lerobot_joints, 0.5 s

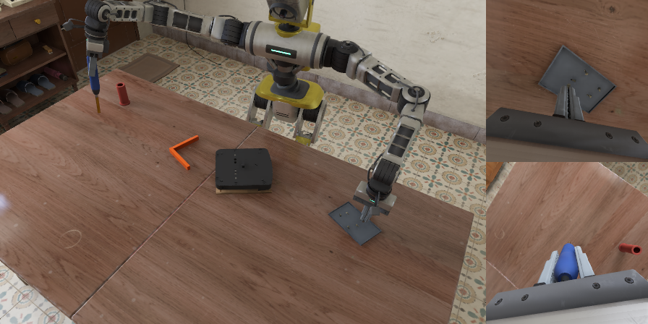R joints 127 71 -107 70 -97 95 -136, 470 -569 1078, 27 -22 -94, -74 -67 -6, 30. L joints 84 62 -99 71 -87 75 -1, 486 445 806, 0 -3 -100, -17 -98 3, 2. Torso joints 350. Base. Camera 1298 362 1748, -66 -28 -70, -40 92 1
{"right_j1.pos": 127.0, "right_j2.pos": 70.7, "right_j3.pos": -106.9, "right_j4.pos": 70.2, "right_j5.pos": -97.5, "right_j6.pos": 94.7, "right_j7.pos": -135.7, "right_grip.pos": 28, "left_j1.pos": 84.1, "left_j2.pos": 62.0, "left_j3.pos": -98.6, "left_j4.pos": 71.2, "left_j5.pos": -86.5, "left_j6.pos": 75.5, "left_j7.pos": -1.1, "left_grip.pos": 1, "t1.pos": 349.6, "forward.pos": 0.0, "left.pos": 0.0, "turn_left.pos": 0.0}

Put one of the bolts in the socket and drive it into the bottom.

{"right_j1.pos": 125.9, "right_j2.pos": 69.7, "right_j3.pos": -101.6, "right_j4.pos": 84.8, "right_j5.pos": -86.8, "right_j6.pos": 99.1, "right_j7.pos": -129.9, "right_grip.pos": 0, "left_j1.pos": 86.5, "left_j2.pos": 63.6, "left_j3.pos": -97.0, "left_j4.pos": 82.8, "left_j5.pos": -79.2, "left_j6.pos": 76.1, "left_j7.pos": -10.4, "left_grip.pos": 0, "t1.pos": 347.6, "forward.pos": -0.2, "left.pos": 0.0, "turn_left.pos": 0.0}
